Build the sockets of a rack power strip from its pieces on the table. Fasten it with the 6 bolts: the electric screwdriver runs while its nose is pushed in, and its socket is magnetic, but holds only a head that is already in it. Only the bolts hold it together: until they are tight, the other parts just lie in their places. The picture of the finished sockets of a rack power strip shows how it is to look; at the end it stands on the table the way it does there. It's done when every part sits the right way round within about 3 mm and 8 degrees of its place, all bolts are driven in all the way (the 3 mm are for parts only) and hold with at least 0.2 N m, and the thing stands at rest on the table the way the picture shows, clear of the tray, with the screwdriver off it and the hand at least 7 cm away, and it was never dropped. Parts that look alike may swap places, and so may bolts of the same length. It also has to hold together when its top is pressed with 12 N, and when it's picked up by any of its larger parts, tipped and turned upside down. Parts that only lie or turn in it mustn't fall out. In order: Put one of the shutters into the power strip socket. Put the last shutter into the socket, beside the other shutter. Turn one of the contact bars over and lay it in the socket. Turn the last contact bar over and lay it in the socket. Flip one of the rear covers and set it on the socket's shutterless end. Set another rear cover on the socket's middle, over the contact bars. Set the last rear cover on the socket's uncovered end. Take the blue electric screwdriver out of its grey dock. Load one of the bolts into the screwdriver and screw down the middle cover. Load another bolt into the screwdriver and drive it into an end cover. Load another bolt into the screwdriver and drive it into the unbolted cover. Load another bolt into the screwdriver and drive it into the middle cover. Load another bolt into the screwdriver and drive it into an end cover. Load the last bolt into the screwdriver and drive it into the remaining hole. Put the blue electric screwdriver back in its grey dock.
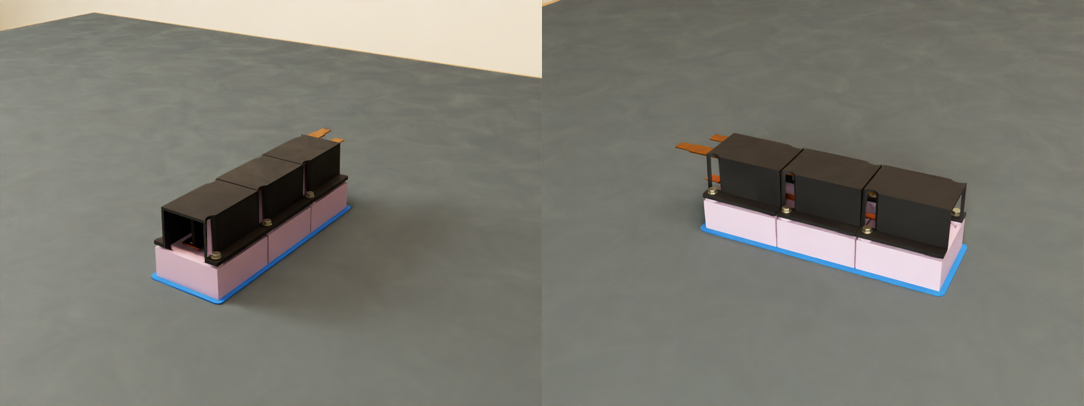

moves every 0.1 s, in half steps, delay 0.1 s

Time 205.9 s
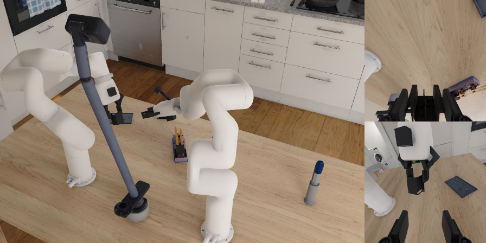C537 R460759615412540525536524590054e532674517 L425764622526591468564508576054e364673551

L588484501479452509500
L576488500481460508500
L555492500487472505500
L535494501493482504500
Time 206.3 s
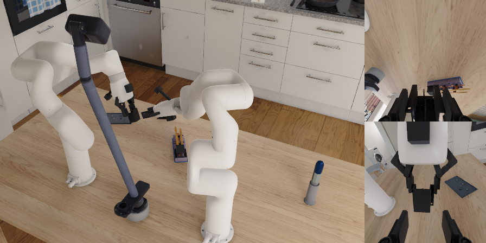C537 R460759615412540525536524590054e532674517 L441762621530588464539523589054e372670557

L515496501
hold
L500498502
hold
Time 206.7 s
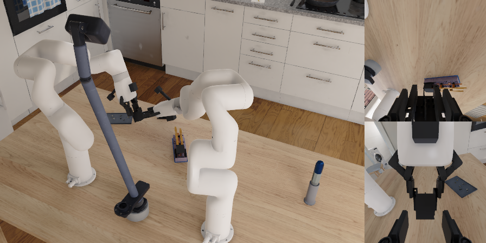C537 R460759615412540525536524590054e532674517 L443761621530588464536524590054e372670557

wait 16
R498502500
R492504502
R484508503
R475510508
R471512508
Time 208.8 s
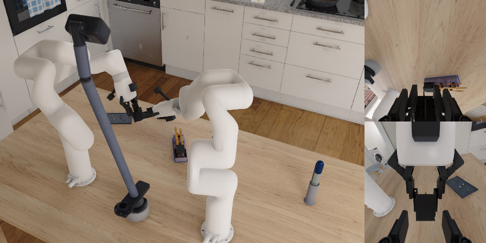C537 R458760616412540524536524590054e532675519 L443761621530588464536524590054e372670557

R470510504
R479508505
R489506505
R495502503
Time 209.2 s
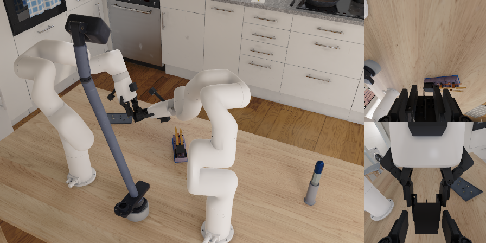C537 R453762617412540524536524590054e531676522 L443761621530588464536524590054e372670557

hold
hold
R500500502502500500460
R500500500502500500460
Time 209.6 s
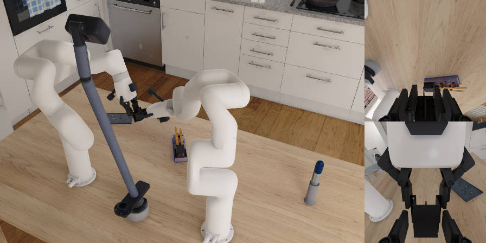C537 R452762618412540525536524590054e531677523 L443761621530588464536524590054e372670557

R500500500500500500460
hold
R500500500500500500460
R500500500500500500462
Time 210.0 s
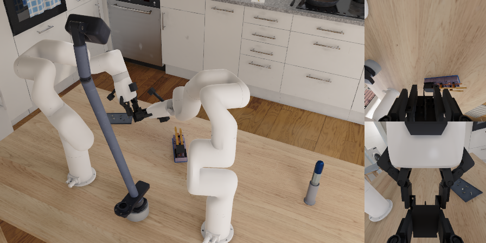C537 R452762618412540525536524590037e531677523 L443761621530588464536524590054e372670557

hold
hold
hold
hold
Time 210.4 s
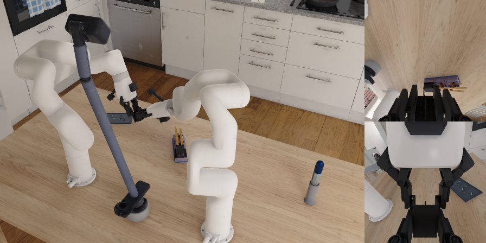C537 R452762618412540525536524590037e531677523 L443761621530588464536524590054e372670557

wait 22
L500500500500500500516
hold
hold
hold
hold
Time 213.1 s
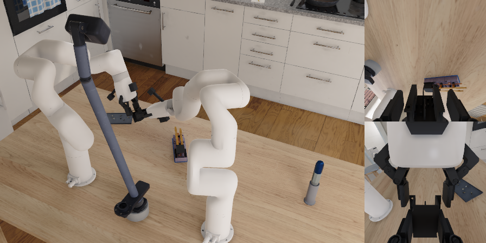C537 R452762618412540525536524590037e531677522 L443761621530588464536524590070e372670557

L495486505
L488468513
L491456533502496502500
R502500500 L498464548504494507484
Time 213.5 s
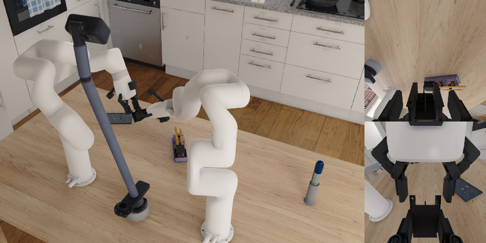C537 R452762618412540525536524590037e531677523 L442757623531588464536524590070e372670557

R518496496496502499500 L517492566507492513500
R539492491490504494500 L535526576510488516500
R556500492477510480500 L547544576510486518500
R558516491463514469500 L552540577512486518500
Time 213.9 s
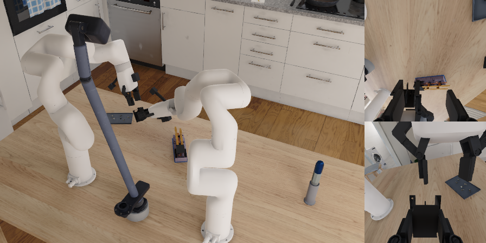C537 R457761617414544525539527588037e531674518 L446757637525593471527522594055e384669567

R559522491455522461500 L554542578514486517500
R566524494454526457500 L550546579514484517500
R562522493456530457500 L550548579516484517500
R562524493460532456500 L552548579516484515500
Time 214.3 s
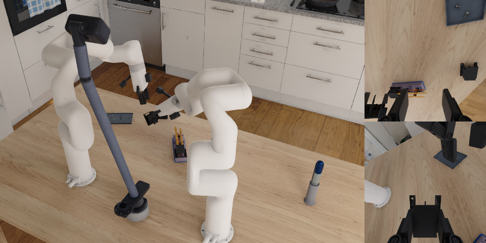C537 R470766615433572519561539569037e531673513 L456766654515597481514517598054e399671579

R561524491463534455500 L554548578516484515500
R561522491465536454500 L552546577516484515500e575536545
R563522490469538454500 L549548573517486513500
R561524489473538453500 L544554568517486513500
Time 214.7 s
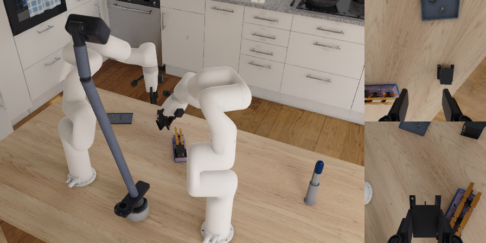C537 R483770613464593510587530540037e530673513 L467776670505600493501507600054e414679590

R558528485478538454500 L528560551512488510500
R554532486482534457500 L519566529
R537544490487524470500 L505556513504498501500
R519556494492514483500 L501538504
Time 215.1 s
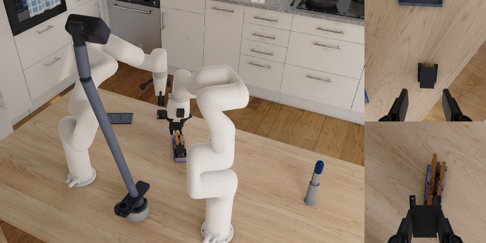C537 R495776611495600502599505514037e528674517 L472788680500600499494501600054e423686596

R505556497 L502518500
R500540500
R502522500 L500502500
R502510498
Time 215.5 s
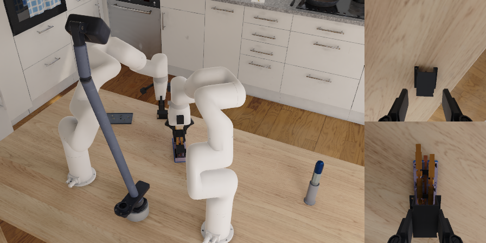C537 R497786610500600499600500510037e527676521 L472792680500600500494500600054e423686596

hold
R498500500500500498500
hold
hold
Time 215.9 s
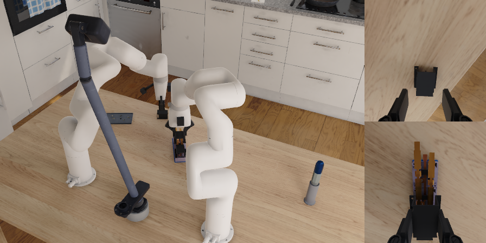C537 R497787610500600499600500510037e526676521 L472792680500600500494500600054e423686596

R502500500
hold
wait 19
R498500498
R498508498
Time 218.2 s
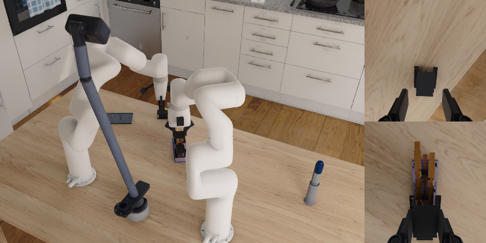C537 R497787610501600499600499510037e527676521 L472792680500600500494500600054e423686596

R500518498
R502528498
R502528500
R502522500
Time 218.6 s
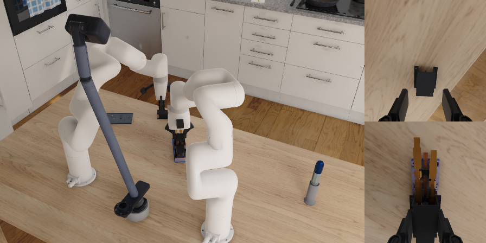C537 R497792610501600499600499510037e526678524 L472792680500600500494500600054e423686596

R500514500
R500508498
R500504498
hold
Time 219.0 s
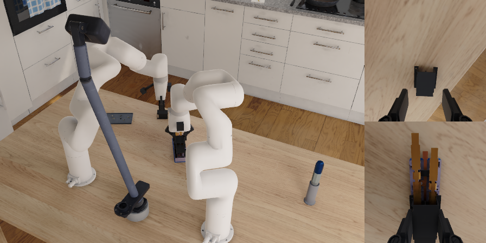C537 R497794609501600499600499510037e526678524 L472792680500600500494500600054e423686596

hold
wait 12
R500502500
R500506500
hold
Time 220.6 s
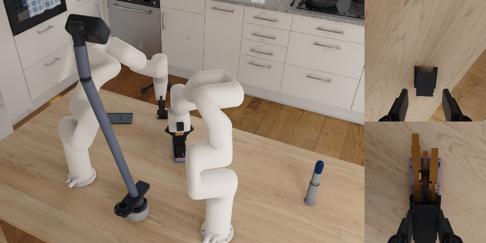C537 R497794609501600499600499510037e526678525 L472792680500600500494500600054e423686596

hold
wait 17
R500504500
R498510502
hold
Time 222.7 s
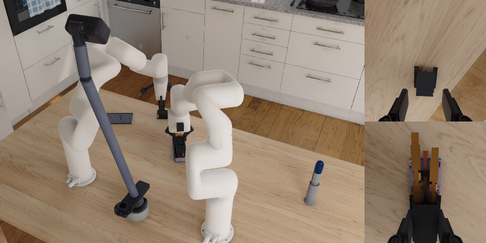C537 R497795609501600499600499510037e526679525 L472792680500600500494500600054e423686596

hold
hold
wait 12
R500502500500500500515
R500502500500500500511
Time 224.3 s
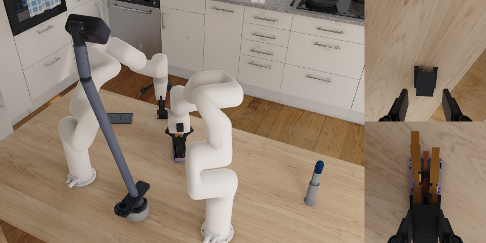C537 R497796610501600499600499510037e526679526 L472792680500600500494500600054e423686596

hold
hold
hold
hold
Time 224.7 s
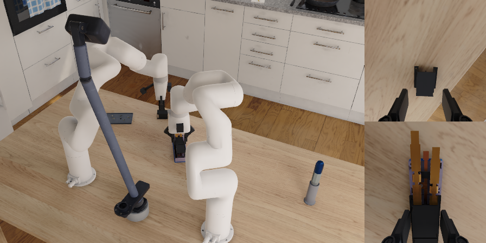C537 R497796610501600499600499510048e526679526 L472792680500600500494500600054e423686596

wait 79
R500496500 L500502500
R500490500 L500508500500502500500
R500478500 L500520500
R500464500 L500536500500504500500
R500450500 L500544500500506500500
